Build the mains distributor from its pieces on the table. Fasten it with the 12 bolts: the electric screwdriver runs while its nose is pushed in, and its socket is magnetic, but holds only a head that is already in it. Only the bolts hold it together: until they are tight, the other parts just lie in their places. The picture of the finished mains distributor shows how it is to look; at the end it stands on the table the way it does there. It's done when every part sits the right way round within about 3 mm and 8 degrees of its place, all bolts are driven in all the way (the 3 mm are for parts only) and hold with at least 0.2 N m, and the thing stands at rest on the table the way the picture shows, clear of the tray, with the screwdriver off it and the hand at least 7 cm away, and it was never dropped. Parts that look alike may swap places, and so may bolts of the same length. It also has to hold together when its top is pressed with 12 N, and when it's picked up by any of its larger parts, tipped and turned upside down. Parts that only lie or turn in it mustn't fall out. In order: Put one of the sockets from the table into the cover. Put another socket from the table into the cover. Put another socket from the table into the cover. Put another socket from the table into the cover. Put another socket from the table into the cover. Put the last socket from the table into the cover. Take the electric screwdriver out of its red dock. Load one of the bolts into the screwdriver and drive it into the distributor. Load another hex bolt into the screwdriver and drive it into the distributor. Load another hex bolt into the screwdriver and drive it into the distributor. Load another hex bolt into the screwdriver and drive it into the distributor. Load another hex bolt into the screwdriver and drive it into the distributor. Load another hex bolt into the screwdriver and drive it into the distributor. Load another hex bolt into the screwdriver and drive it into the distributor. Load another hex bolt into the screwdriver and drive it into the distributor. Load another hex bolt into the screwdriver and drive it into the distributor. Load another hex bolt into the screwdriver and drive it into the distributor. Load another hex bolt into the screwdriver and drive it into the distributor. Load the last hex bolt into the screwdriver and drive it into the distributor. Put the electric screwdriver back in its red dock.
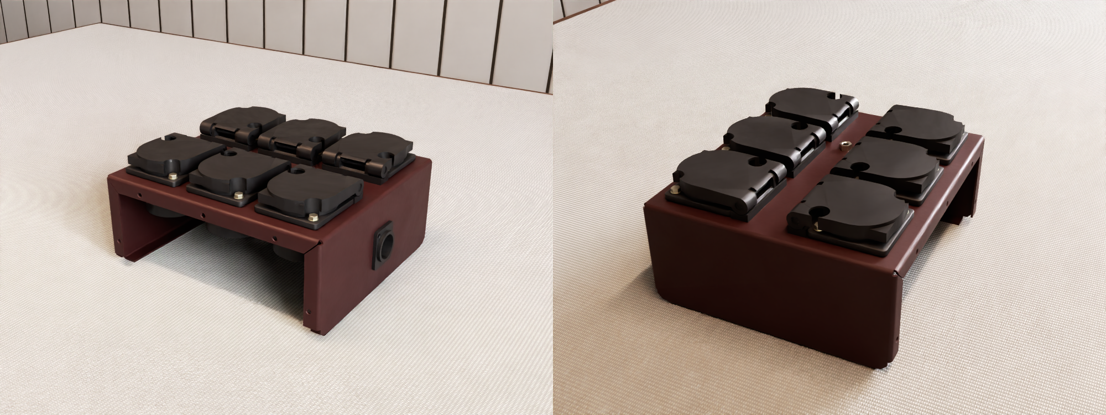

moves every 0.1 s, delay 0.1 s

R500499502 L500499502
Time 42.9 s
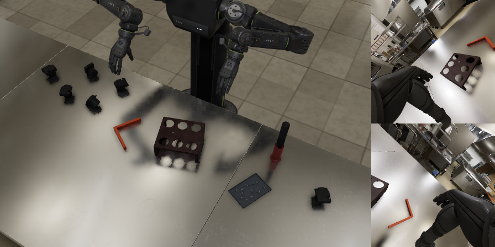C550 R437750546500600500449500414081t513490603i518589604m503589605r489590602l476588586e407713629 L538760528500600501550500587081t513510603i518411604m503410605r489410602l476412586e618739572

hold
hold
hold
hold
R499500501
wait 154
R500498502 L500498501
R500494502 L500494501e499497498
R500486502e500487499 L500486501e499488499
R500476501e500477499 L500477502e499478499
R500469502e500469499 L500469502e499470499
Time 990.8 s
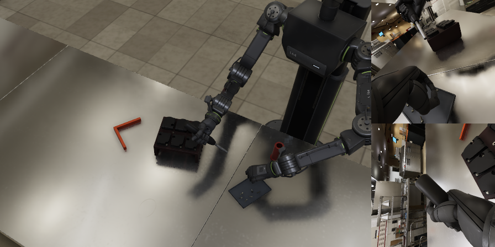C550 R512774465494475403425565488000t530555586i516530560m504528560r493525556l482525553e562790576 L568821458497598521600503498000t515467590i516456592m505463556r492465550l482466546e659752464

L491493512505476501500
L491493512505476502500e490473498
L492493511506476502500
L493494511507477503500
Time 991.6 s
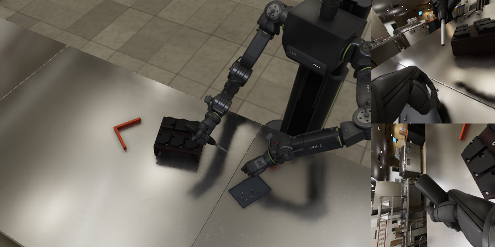C550 R512774465494476403425565488000t530555586i516530560m504528560r493525556l482525553e562789576 L562818465479593530586503550000t515467590i516456592m505463556r492465550l482466546e657743462

L495496507511478506500
L495497507512479507500
Rr499512487 L496498506513480508500
L497498506513480508500e507522504
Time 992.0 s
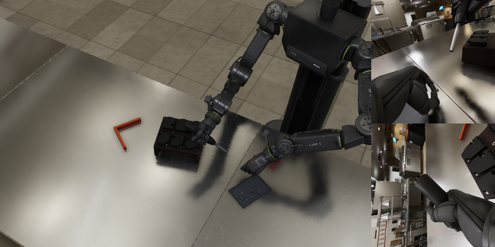C550 R512774465494476403425565488000t530555586i516530560m504528560r493525556l482525553e562789576 L559817467466587535571500570000t515467590i516456592m505463556r492465550l482466546e661751463

L498499505514481508500
L497499506514482509500
L498500505515483510500
Rm501509489 L499500505515483511500
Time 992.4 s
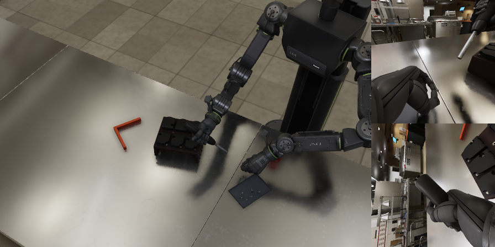C550 R512774465494476403425565488000t530555586i516530560m504528560r493525556l482525553e562790576 L558816468450577539554493584000t515467590i516456592m505463556r492465550l482466546e664758464

L499501504515484511500
Ri501508487 L500501503514485511500
L500501503512487510500
Rm500509489 L500501503509490508500
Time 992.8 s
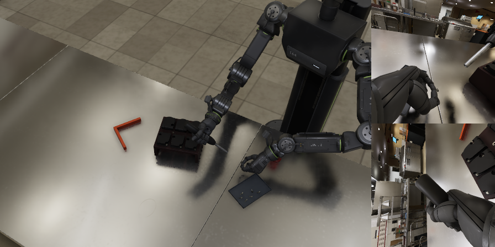C550 R512774465494476403425565488000t530555586i516530560m505528560r493525556l482525553e562790576 L557816469434563540540484590000t515467590i516456592m505463556r492465550l482466546e668767468

L500500503506493506500
hold
hold
Rm499509489
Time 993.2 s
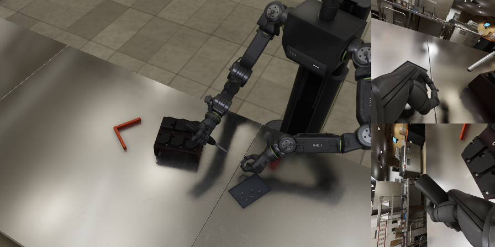C550 R512774465494476403425565488000t530555586i516530560m505528560r493525556l482525553e562790576 L556816470427556539534480592000t515467590i516456592m505463556r492465550l482466546e670772470

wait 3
Ri502507486 Lt501498499
Rt498505497
hold
hold
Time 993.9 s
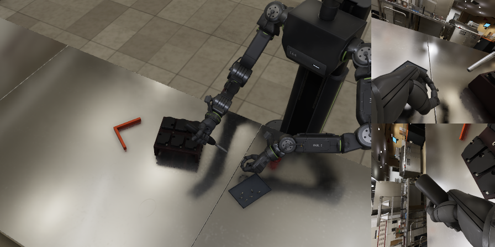C550 R512774465494476403425565488000t530555586i517530560m504528560r493525556l482525553e562790576 L556816470427556539534480592000t515467590i516456592m505463556r492465550l482466546e670772470

hold
hold
hold
Rm500509488
hold
hold
hold
Ri501507486
Rr498512487
hold
hold
hold
hold
hold
Rm501509489
hold
hold
Rr499512487
hold
Rm500509489
hold
hold
Rm499509489
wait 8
R501498502 L499497502500499500500
R501497502498498500500 L492491503501498499500
R502497503495496501500m500509488 L485485505501497498500
R503496503492493501500 L478479506501496497500
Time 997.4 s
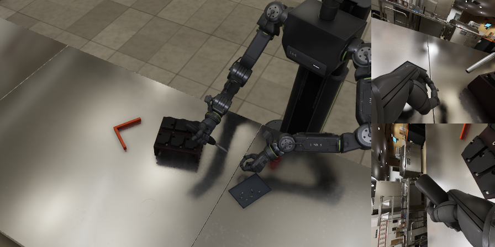C550 R512773465495474403425565487000t530555586i516530560m504528560r493525556l482525553e562790576 L555815470427556538533479592000t515467590i516456592m505463556r492465550l482466546e669772470

R504496503491492502500 L475477507501496497500e472490499
R504496502491492501500 L478479506
R503497502494494501500 L483483505500498499500
L490489503
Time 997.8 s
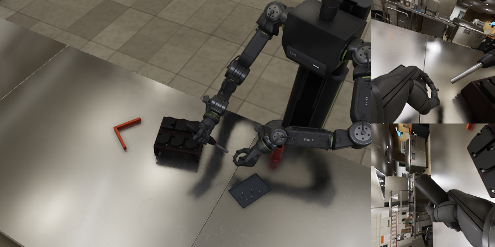C550 R513772466503464407426561474000t530555586i516530560m504528560r493525556l482525553e560790579 L547808472427558536528477593000t515467590i516456591m505463556r492465550l482466546e661770470

Rl498510485
R501498502 L499496501
R501498501500500500500 L500497501
Rm501509489l499510484
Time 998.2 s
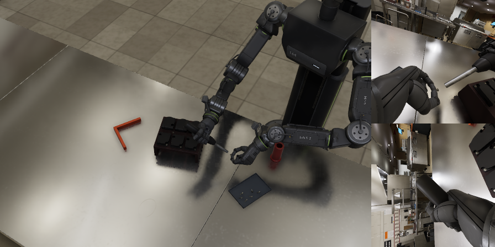C550 R514772466506463407426561471000t530555586i516530560m504528560r493525556l482525553e558789580 L545806472427558536528477593000t515467590i516456591m505463556r492465550l482466546e659769470

hold
hold
hold
Rl499510484
hold
Rm500509489
hold
Rl500510484
Rm499509488
hold
hold
hold
hold
hold
Rl499510484
Rt498504497i502507485
hold
hold
hold
Rm500509489
hold
hold
hold
hold
Ri501507486
Rt498505498
hold
hold
hold
hold
hold
hold
hold
hold
Rt499505496m501509489
hold
hold
Rt498505497
Rm500509489
hold
hold
hold
Rm499509489
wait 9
Rm500509489l498509484
hold
hold
hold
hold
Rl499510484
hold
hold
Rl500510483 L499497502499500500500
L497495502498500500500
Rt498506497 L496494502497501500500
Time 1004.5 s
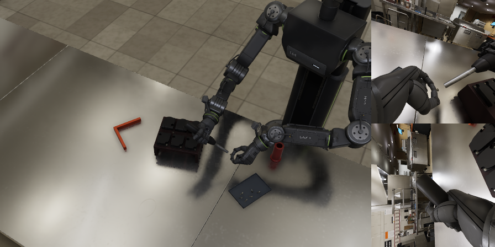C550 R514772466505463407426561471000t530555585i516530560m504528560r493525556l482525553e558789580 L545806472427558536528477593000t515467590i516456591m505463556r492465550l482466546e659769470

Rm501509489 L496495502
L497496502
L498496502
hold
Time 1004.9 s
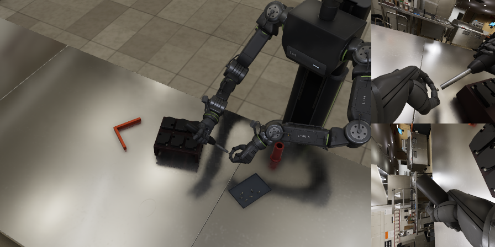C550 R514772466505463407426561471000t530555586i516530560m505528560r493525556l482525553e558789580 L544805473427559535528480594000t515467590i516456591m505463556r492465550l482466546e657768470

L499497501
hold
Rm499509488
hold
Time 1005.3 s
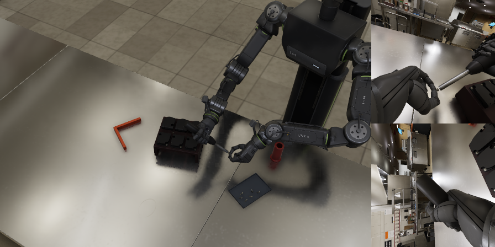C550 R514772466505463407426561471000t530555586i516530560m505528560r493525556l482525553e558789580 L543804473427559535528480594000t515467590i516456591m505463556r492465550l482466546e656768470

Rt498505497
Rl499510484
hold
hold
hold
Rm500509489
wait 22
Ri501508487
hold
L500498501
L500497502
hold
L500498502
Ri502507486 L499498501
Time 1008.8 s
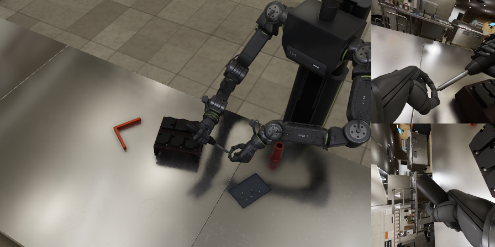C550 R514772466505463407426561471000t530555586i516530560m505528560r493525556l482525553e558789580 L543803473427559535528480594000t515467590i516456591m505463556r492465550l482466546e656768470

hold
L500498501
hold
hold
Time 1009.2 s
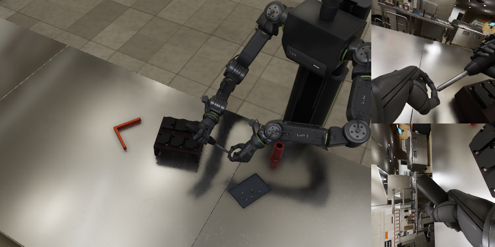C550 R514772466505463407426561471000t530555586i517530560m505528560r493525556l482525553e558789580 L542803473427559535528480594000t515467590i516456591m505463556r492465550l482466546e656768470

hold
hold
hold
hold
hold
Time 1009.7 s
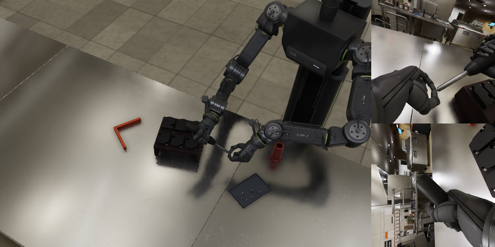C550 R514772466505463407426561471000t530555586i517530560m505528560r493525556l482525553e558789580 L542803473427559535528480594000t515467590i516457591m505463556r492465550l482466546e656768470

hold
Rt498504497
Rm501509489
Ri501507486
hold
Rm500509489
hold
hold
Rl500510484
hold
hold
Rm499509489
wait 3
Rl499510484
hold
Rt498505498 L500498501
hold
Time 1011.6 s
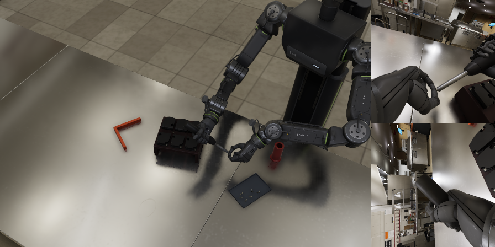C550 R514772466505463407426561471000t530555585i516530560m504528560r493525556l482525553e558789580 L542803473427559535528480594000t515467590i516457591m505463556r492465550l482466546e656768470

L499498501
hold
hold
Rm500509489 Lt500499499
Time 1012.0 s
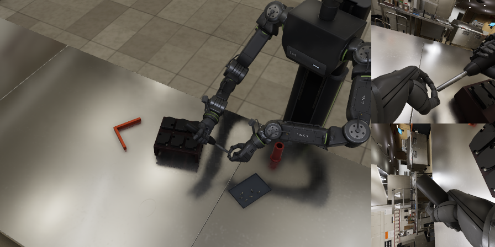C550 R514772466505463407426561471000t530555586i516530560m504528560r493525556l482525553e558789580 L542803473427559535528480594000t515467590i516456591m505463556r492465550l482466546e656768470

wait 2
Lt500498500
hold
Rt498505496l499510485
hold
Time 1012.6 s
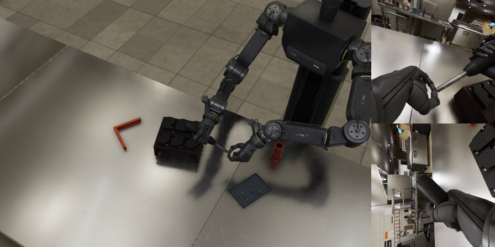C550 R514772466505463407426561471000t530555586i516530560m504528560r493525556l482525553e558789580 L542803473427559535528480594000t515467590i516457591m505463556r492465550l482466546e655768470

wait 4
Rm501509488
hold
Rt498504498
hold
Rl499510484
hold
Rm500509489
Lt500498499
hold
Rm499509488
hold
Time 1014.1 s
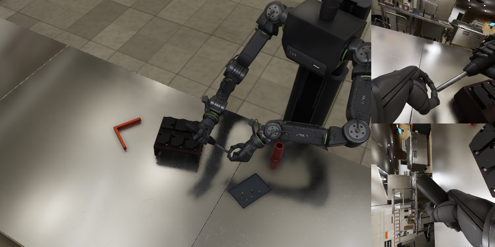C550 R514772466505463407426561471000t530555585i516530560m505528560r493525556l482525553e558789580 L542803473427559535528480594000t515467590i516456591m505463556r492465550l482466546e655768470

hold
hold
hold
Rt499505497
hold
hold
hold
hold
hold
hold
Rm500509489
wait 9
Rt498505498
Rm501509488
Ri502507485
hold
hold
Li500502499
Rt498506496m500509489
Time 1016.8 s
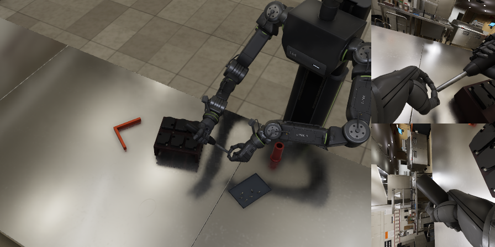C550 R514772466505463407426561471000t530554586i517530560m505528560r493525556l482525553e558789580 L542803473427559535528480594000t515467590i516456591m505463556r492465550l482466546e655768470

Lt501498499
Rl500510484
Rm499509489
hold
Ri501507486 Lt500498499
hold
Rl499510484
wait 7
Rr498512487
hold
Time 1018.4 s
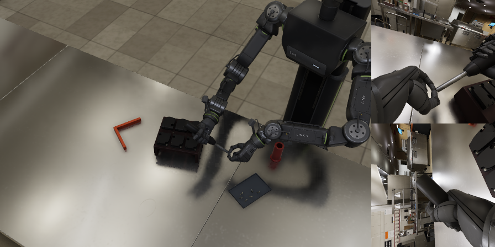C550 R514772466505463407426561471000t530555586i516530560m504528560r492525556l482525553e558789580 L542803473427559535528480594000t515467590i516456592m505463556r492465550l482466546e655768470

Rm500509489
hold
L501500501t500499499i500501499
Lt500499500i500501500
Lt500501500i500499500
Lt500502500i500498500
Lt500503500i500497500
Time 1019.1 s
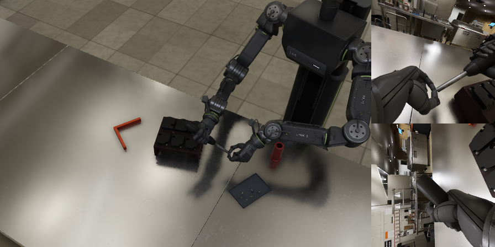C550 R514772466505463407426560471000t530555586i516530560m504528560r492525556l482525553e558789580 L542803473427559535528480594000t515467590i516456592m505463556r492465550l482466546e655768471

Lt500505500i499494500m500500501r500500501l500500501
Rt498505496m501509488 Lt500503500m500501503r500501502
Rr499512487 Lm500501504r500501503l500500502
Lm500500504
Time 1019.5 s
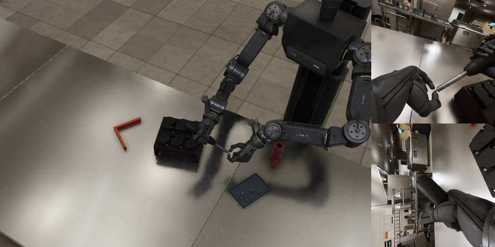C550 R514772466505463407426561471000t530555585i516530560m505528560r492525556l482525553e558789580 L542803473427559535528480594002t515471590i515450592m505463558r492466552l482466546e655768471

Lm500500502r500500502
Lm500500502r500500502l500501503
Rm500509489 L502500501
R498496502500500501500 L503500501
R493492503501500502500
R489488506502501506500
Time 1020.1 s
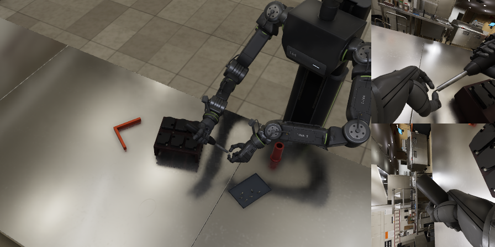C550 R514772466506463407426560471000t530555585i516530560m505528560r493525556l482525553e558789580 L542803473427559535528480594002t515472590i515449592m506464562r492466555l482467550e656768470

R489487510504502512500m499509489
R491487513505503518500t498504498
R493488515506504521500
R493488515506505523500
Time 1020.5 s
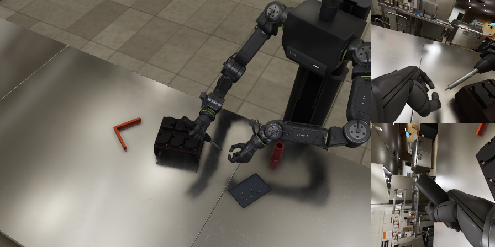C550 R510769468508467406419552474000t530555585i516530560m504528560r493525556l482525553e555788582 L542803473427559535528480594002t515472590i515449592m506464562r492466555l482467550e656768470

R493488515506505524500l499509484
R493488515506505524500
R493487515507505524500e492498510
R493487515507505524500
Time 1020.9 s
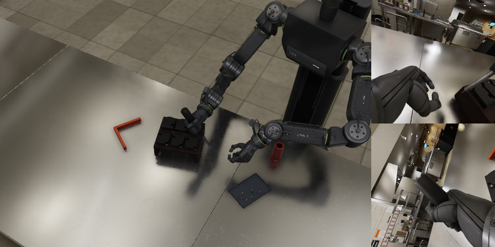C550 R507765473511476404406530482000t530555585i516530560m504528560r493525556l482525553e554789585 L542803473427559535528480594002t515472590i515449592m506464562r492466555l482467550e656768470

R493487515507505524500
R493488515506505523500t498504498
R494490514506504522500
R495495511505503518500
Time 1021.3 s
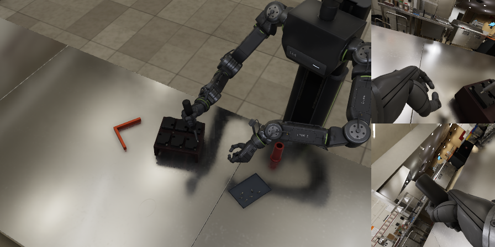C550 R505762478510487401401504489000t530555585i516530560m504528560r493525556l482525553e552788589 L542803473427559535528480594002t515472590i515449592m506464562r492466555l482467550e656768470

R497504508503502512500m500509488
R498510505502501507500
R500509502501501503500
R500505501
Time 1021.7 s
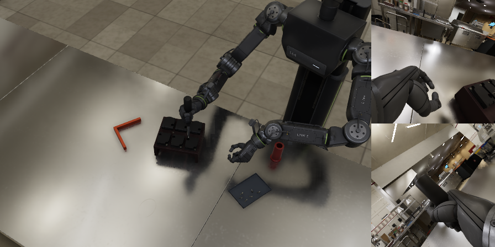C550 R503763481509493401401488492000t530555585i516530560m504528560r493525556l482525553e552789592 L542803473427559535528480594002t515472590i515449592m506464562r492466555l482467550e656768470

Rl499510483
hold
hold
hold
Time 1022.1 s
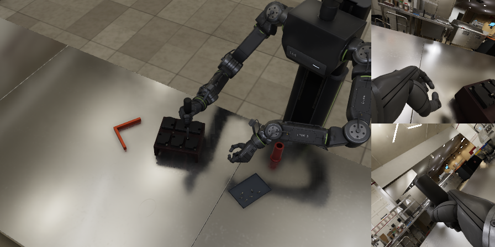C550 R503764481508493401401487492000t530555585i516530560m505528560r493525556l482524553e553790591 L542803473427559535528480594002t515472590i515449592m506464562r492466555l482467550e656768470

Rm501509489
R501499500l500510484
hold
hold
hold
Rt498505497m500509489
hold
hold
Rm499509489
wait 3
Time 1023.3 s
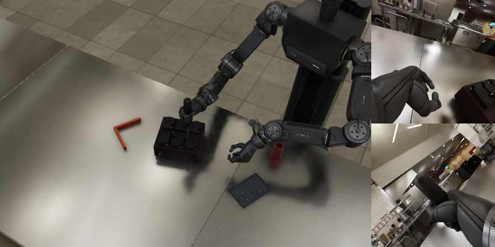C550 R503764481509493401401487492000t530555585i516530560m504528560r493525556l482525553e553790591 L542803473427559535528480594002t515472590i515449592m506464562r492466555l482467550e656768470

hold
hold
Rl499510484
hold
hold
Rt499505497
Rm500509489
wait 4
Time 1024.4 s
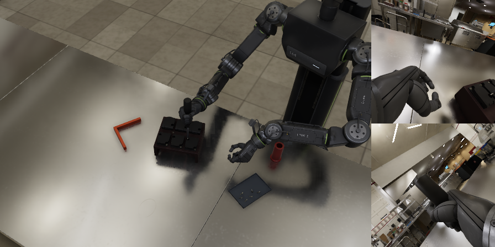C550 R503764481509493401401487492000t531555585i516530560m504528560r493525556l482525553e553790591 L542803473427559535528480594002t515472590i515449592m506464562r492466555l482467550e656768470

hold
Rt498505497
hold
hold
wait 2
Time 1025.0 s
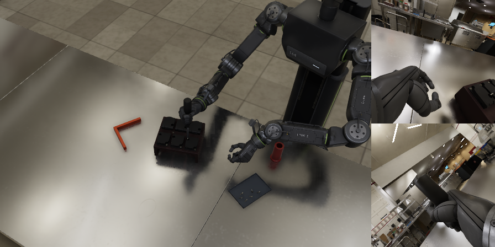C550 R503764481509493401401487492000t530555585i516530560m504528560r493525556l482525553e553790591 L542803473427559535528480594002t515472590i515449592m506464562r492466555l482467550e656768470

hold
Rm501509489
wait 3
Rm500509489
hold
hold
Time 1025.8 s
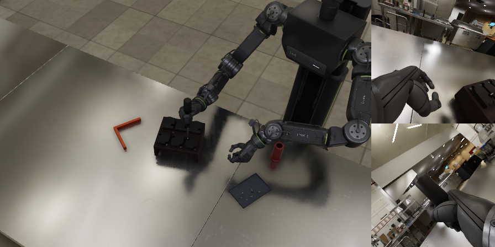C550 R503764481509493401401487492000t530555585i516530560m505528560r493525556l482525553e553790591 L542803473427559535528480594002t515472590i515449592m506464562r492466555l482467550e656768470

hold
Rm499509489
hold
Rr499512487
hold
hold
hold
hold
Rt498506497
hold
Rm500509489
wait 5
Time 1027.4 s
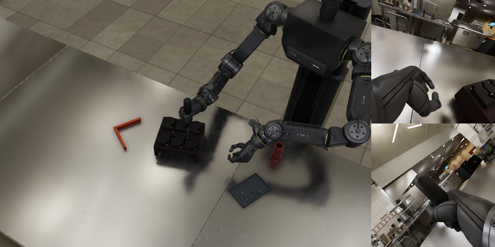C550 R503764481509493401401487492000t530555586i516530560m504528560r493525556l482525553e553790591 L542803473427559535528480594002t515472590i515449592m506464562r492466555l482467550e656768470

hold
hold
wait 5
R501501502
R501505502
